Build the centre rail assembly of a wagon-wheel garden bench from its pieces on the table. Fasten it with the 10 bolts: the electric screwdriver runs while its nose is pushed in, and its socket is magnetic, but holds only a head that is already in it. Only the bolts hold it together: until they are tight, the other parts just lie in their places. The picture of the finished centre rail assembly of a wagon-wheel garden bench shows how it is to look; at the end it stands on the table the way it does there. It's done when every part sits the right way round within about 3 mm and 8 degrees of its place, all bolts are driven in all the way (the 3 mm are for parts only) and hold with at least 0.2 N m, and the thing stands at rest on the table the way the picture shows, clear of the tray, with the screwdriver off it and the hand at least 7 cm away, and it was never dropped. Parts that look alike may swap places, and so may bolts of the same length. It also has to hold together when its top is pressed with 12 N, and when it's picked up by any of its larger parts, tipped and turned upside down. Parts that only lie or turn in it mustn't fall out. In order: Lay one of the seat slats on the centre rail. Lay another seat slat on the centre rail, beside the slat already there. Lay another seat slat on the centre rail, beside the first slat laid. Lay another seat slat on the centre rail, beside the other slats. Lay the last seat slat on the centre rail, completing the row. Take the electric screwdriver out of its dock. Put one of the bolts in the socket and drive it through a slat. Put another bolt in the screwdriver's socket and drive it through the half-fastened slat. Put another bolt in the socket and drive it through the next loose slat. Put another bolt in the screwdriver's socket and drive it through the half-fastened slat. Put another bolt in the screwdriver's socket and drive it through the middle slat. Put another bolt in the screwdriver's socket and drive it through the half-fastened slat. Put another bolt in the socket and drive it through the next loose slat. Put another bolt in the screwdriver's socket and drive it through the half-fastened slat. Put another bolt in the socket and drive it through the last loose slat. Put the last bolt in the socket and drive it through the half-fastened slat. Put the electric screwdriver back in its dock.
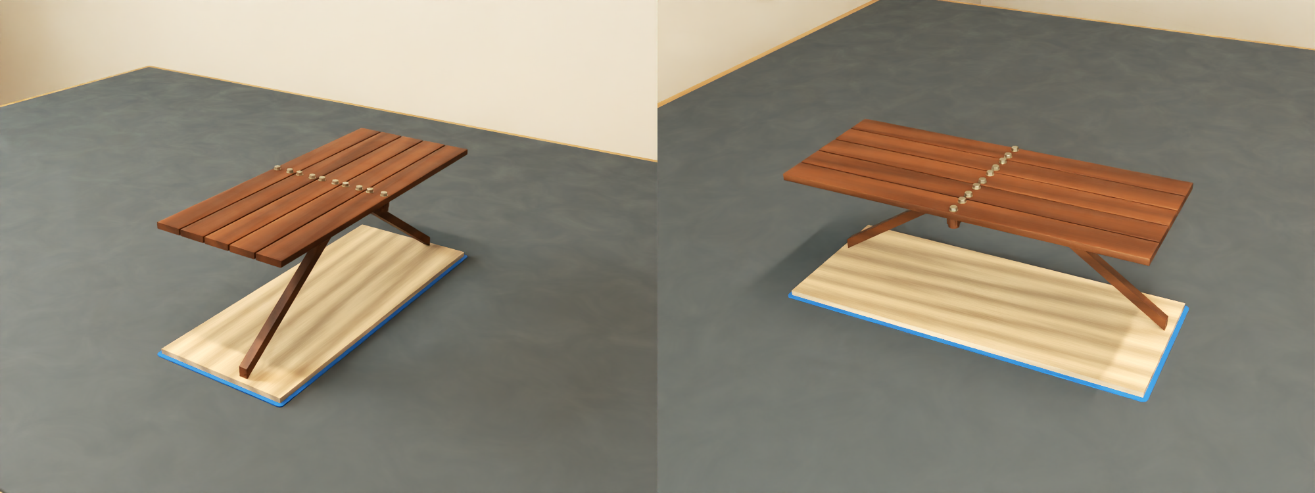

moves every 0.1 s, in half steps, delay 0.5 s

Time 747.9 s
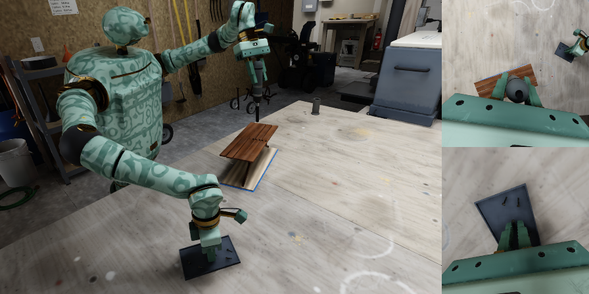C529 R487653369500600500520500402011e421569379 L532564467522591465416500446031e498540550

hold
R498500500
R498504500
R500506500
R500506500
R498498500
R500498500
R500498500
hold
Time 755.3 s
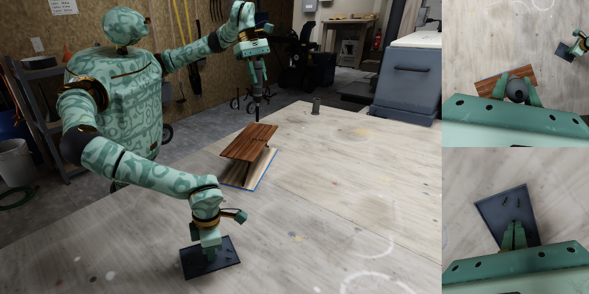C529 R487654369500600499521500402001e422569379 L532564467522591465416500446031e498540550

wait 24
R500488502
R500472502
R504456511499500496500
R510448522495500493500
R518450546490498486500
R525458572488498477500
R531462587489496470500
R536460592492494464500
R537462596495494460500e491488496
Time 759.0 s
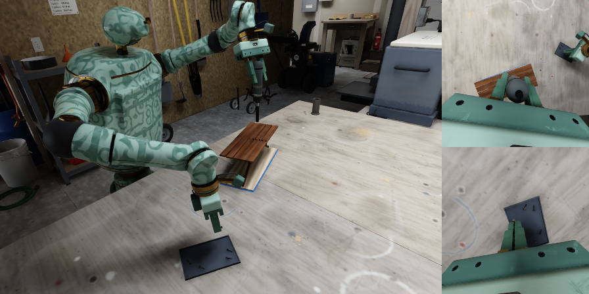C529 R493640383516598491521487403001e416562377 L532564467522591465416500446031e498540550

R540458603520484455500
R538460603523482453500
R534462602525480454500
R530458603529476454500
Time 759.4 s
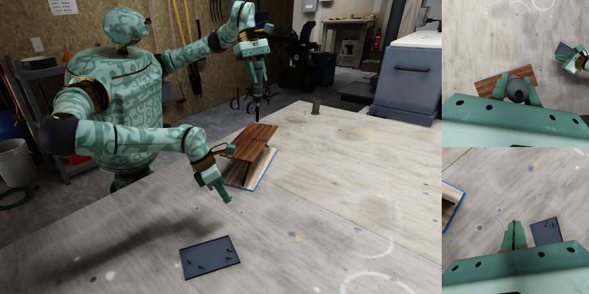C529 R501632403545589492522480405001e415561376 L532565467522591465416500446031e498540550

R531454607530474457500
R533454608532474459500
R531458605532472461500
R531468587526476468500
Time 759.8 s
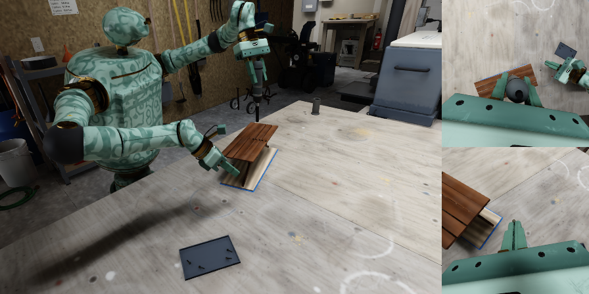C529 R509624425572569509526484405001e416567376 L532564467522591465416500446031e498540550

R531478563518484477500
R536486547511490486500
R540492538506494491500
R537494531
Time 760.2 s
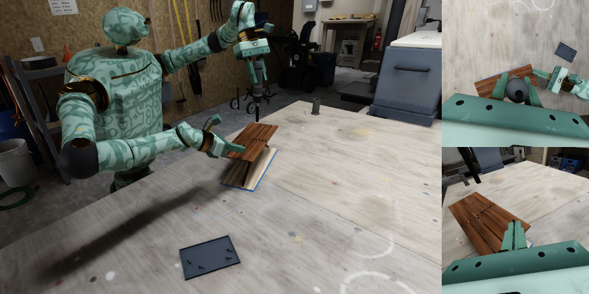C529 R516615448585540535540494409001e419579379 L532564467522591465416500446031e498540550

R533498522
R522498512
hold
R500500502
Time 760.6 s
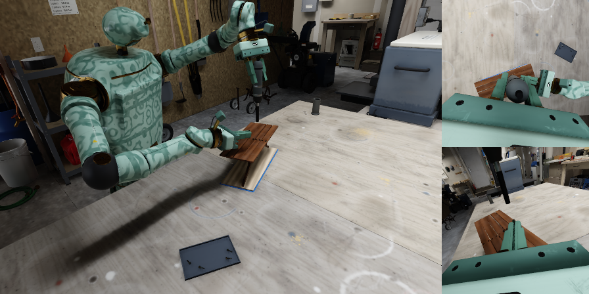C529 R523609464584519551552499415001e425591386 L532564467522591465416500446031e498540550

R498500500502500500500
hold
R498498500
hold
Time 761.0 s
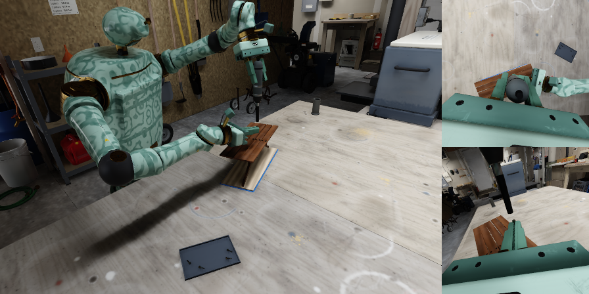C529 R530609469584517552553499415001e432593391 L532564467522591465416500446031e498540550

hold
hold
hold
hold
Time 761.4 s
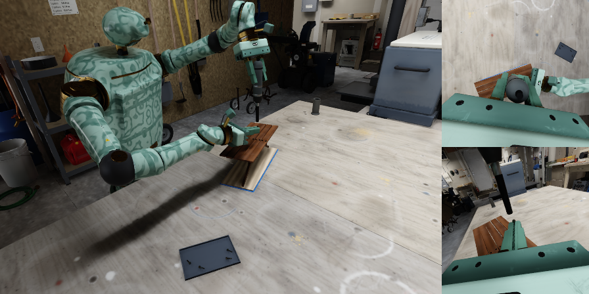C529 R531609469584516552553500415001e432593391 L532564467522591465416500446031e498540550

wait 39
L498502500
L498508498
L498514498
L498514498
L498510500
L498504500
L498500502
L498500502
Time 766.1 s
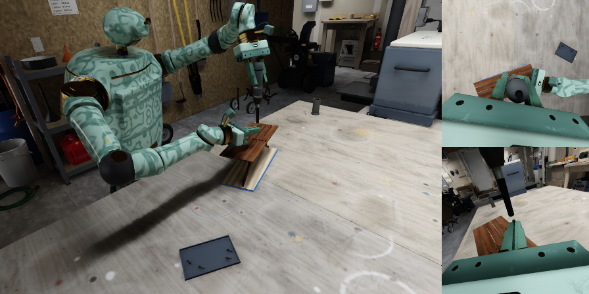C529 R531609469584516552553500415001e432593391 L532566467522591465416500446031e498541550

L498500500
L500500498
L500500500
L497498506
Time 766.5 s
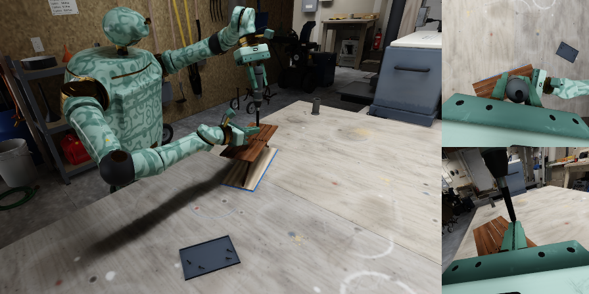C529 R531609469584516552553500415001e432593391 L532568467522591465416500446031e499542550

L495498505
L494500497
L497500495
L502498500
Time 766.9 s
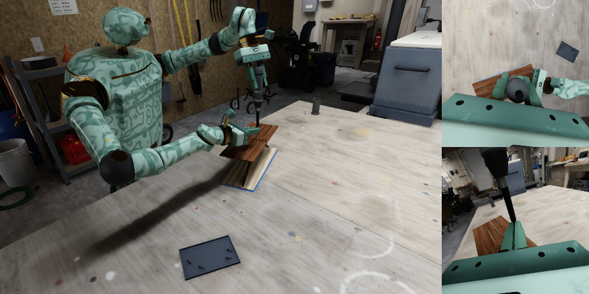C529 R531609469584517552553500415001e432593391 L532569466522591465416500446031e499542550

L501498504
L495498505
L492498499
L499498494
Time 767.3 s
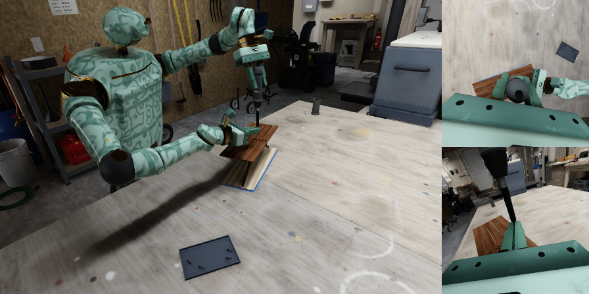C529 R530609469584517552553500415001e432593391 L532569466523591465416501446031e499543551

hold
L500498502
L497498506
hold
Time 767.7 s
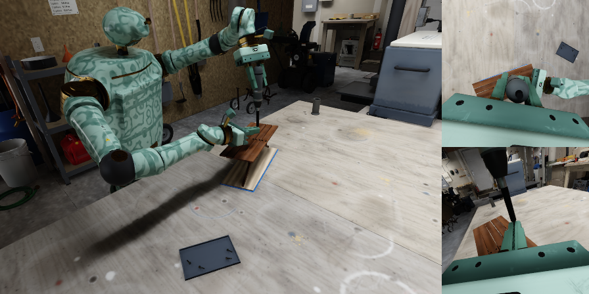C529 R531609469584517552553500415001e432593391 L532569467523591465416500446031e499543551

hold
hold
Le503512494
hold
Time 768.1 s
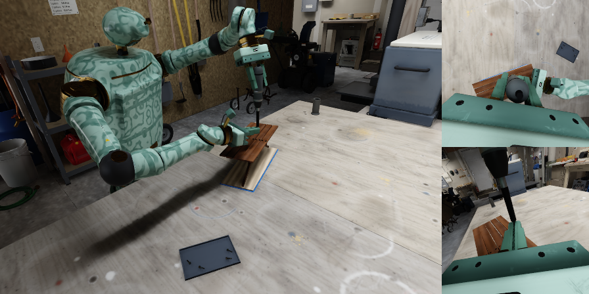C529 R531609469584517552553500415001e432593391 L532569466522591465416500446031e498542550

hold
R500496500500500498500
hold
hold
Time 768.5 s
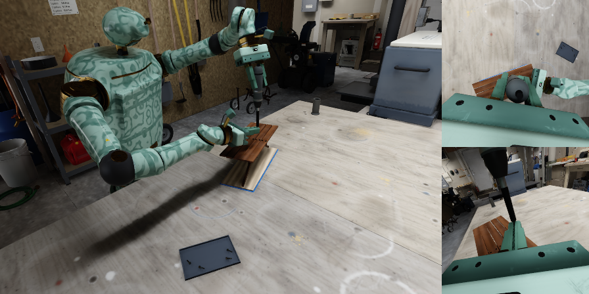C529 R531609469584517552553500415001e432593391 L532569467522591465416500446031e499543551

hold
hold
hold
hold
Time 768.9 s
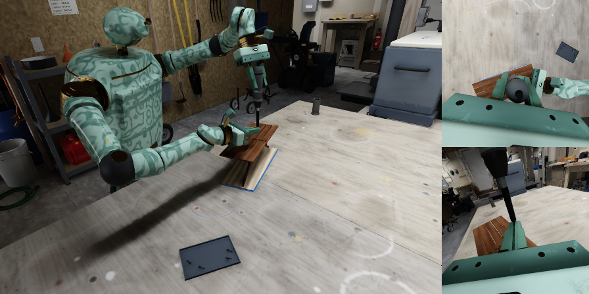C529 R531609469584516552553500415001e432593391 L532569467523591465416500446031e499544550

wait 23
L498502502
L498506502
hold
L498504500
hold
L496504499
L498506502
hold
hold
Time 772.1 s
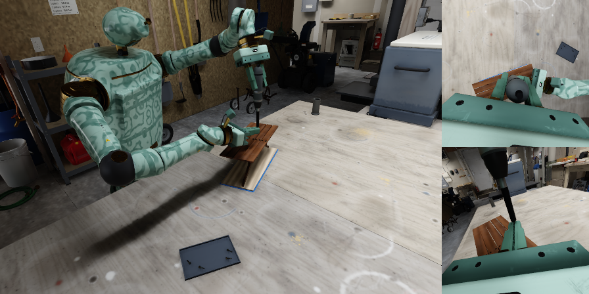C529 R531609469584517552553500415001e432593391 L532569467523591465416500446031e499544550

L498504500
hold
hold
hold
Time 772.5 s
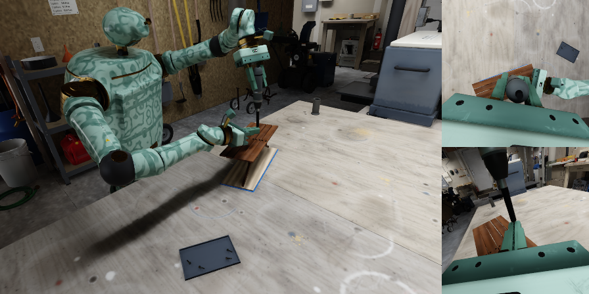C529 R531609469584517552553500415001e432593391 L532569467523591465416500446031e499545550

hold
hold
hold
hold
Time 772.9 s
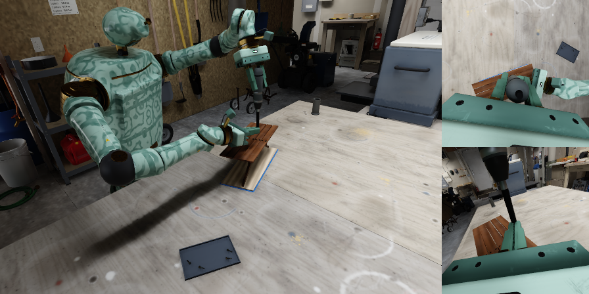C529 R531609469584517552553500415001e432593391 L532570467523591465416500446031e499545550

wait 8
L496500499
R498496502500500500514 L496496499
R498496502500500500511
L498496500
R498502500 L500494502
L500492502
L498488502
L498482502
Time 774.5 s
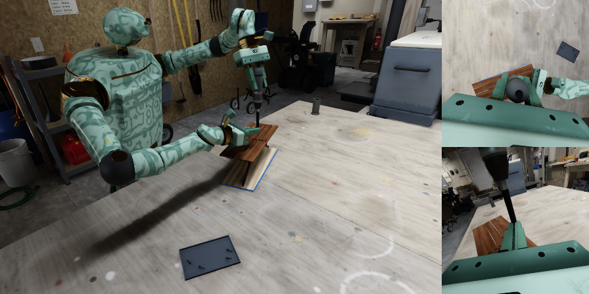C529 R531609469584517552553500415014e432593391 L532570467522591466416500446031e499544550

L498474502
L496470499
L496478499
L498488500
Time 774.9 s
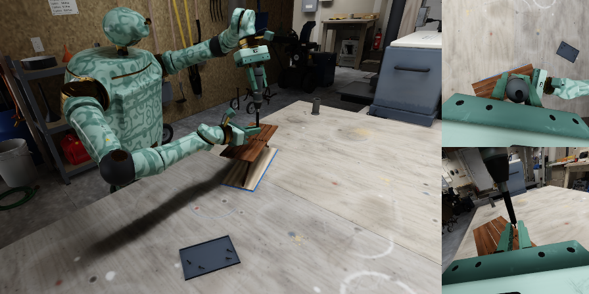C529 R531609469584517552553500415012e432593391 L532570467522591465416500446031e499545550

hold
hold
hold
hold
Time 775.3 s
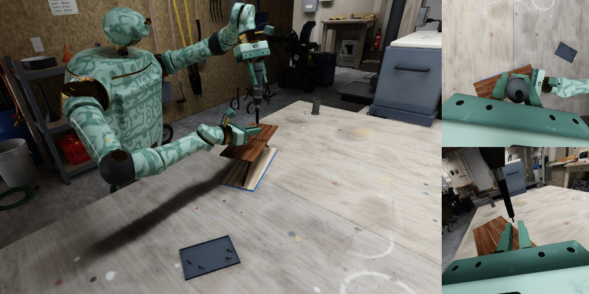C529 R531609469584517552553500415012e432593391 L531565467522591465416500446031e498542549

hold
hold
hold
hold
hold
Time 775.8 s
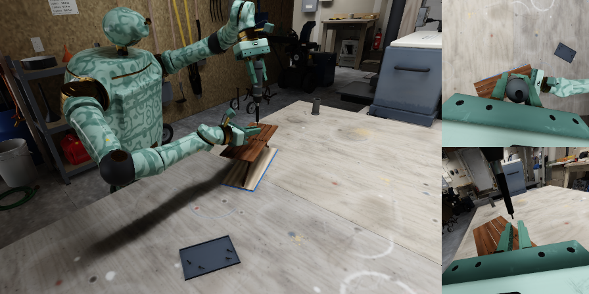C529 R531609469584517552553500415012e432593391 L531564466522591465416500446031e498541549

hold
hold
hold
hold
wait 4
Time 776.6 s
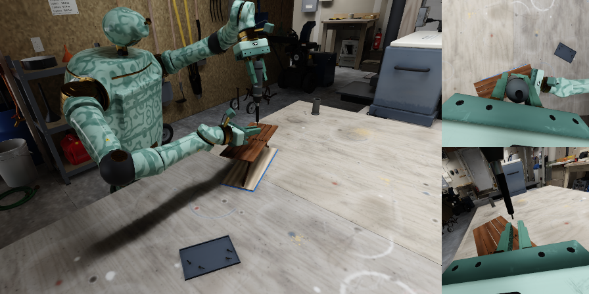C529 R531609469584517552553500415012e432593391 L531564466522591465416500446031e498541549

hold
hold
hold
hold
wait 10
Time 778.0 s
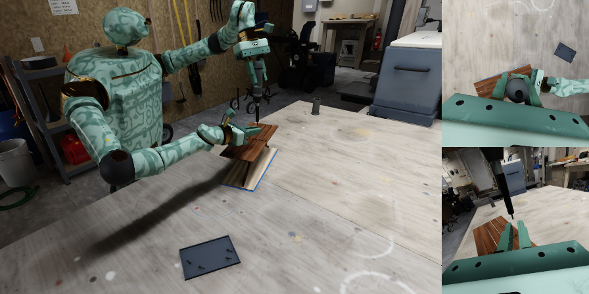C529 R531609469584517552553500415012e432593391 L531564466522591465416500446031e498541549

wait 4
R492498499497500504503 L497500506
R481500492492500511500 L494506513
R468504486483500523493 L487512524
R455508481475498538500 L483520538
R452514485471500548487 L479526547
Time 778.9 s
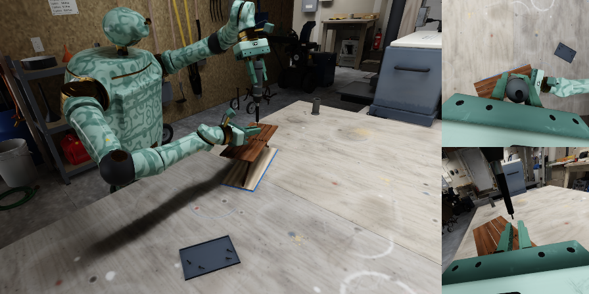C529 R531609469584517552553500415012e432593391 L531564466522591465416500446031e498541549

R464522495468500551500 L479532547
R481526505471500546500 L483534538
R495530505478502533500 L489536524
R501532508486502520500 L494534513
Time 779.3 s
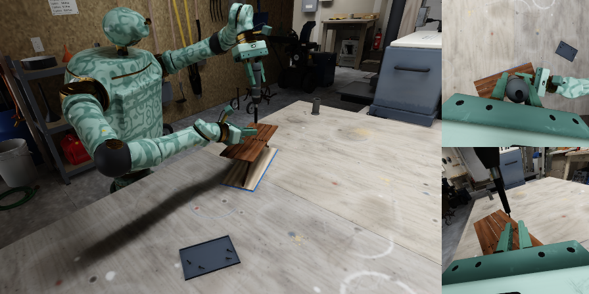C529 R526610467581531550553499415006e432584388 L530567470523591465416500446031e499543552

R503530507492500509500 L495528503
R504522503 L498518502
hold
L498498502
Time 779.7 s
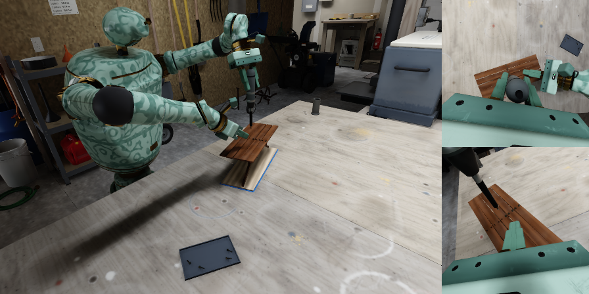C529 R520614466565564541553500415000e439552392 L526574478523591465416500446031e501547564

R498498502
hold
hold
hold
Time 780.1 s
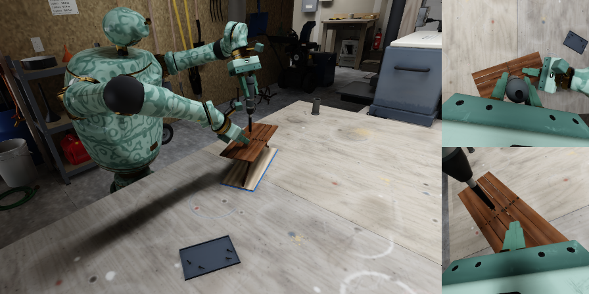C529 R520621467561569538553499415000e444548399 L526580479522591465416500446031e502551566

hold
hold
hold
hold
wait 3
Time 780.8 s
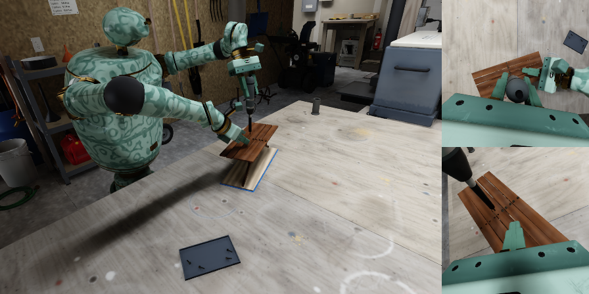C529 R520620467561569538553499415000e444548399 L526580479522591465416500446031e502551566

hold
hold
hold
hold
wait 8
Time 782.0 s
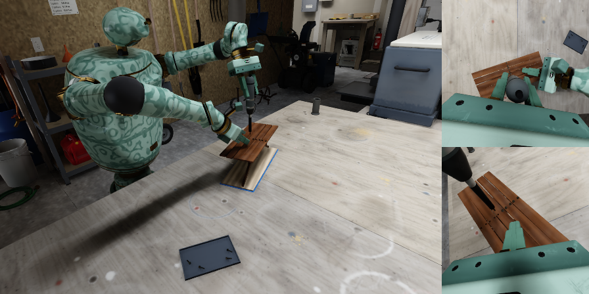C529 R520620467561569538553499415000e444548399 L526580479522591465416500446031e502551566

hold
hold
hold
hold
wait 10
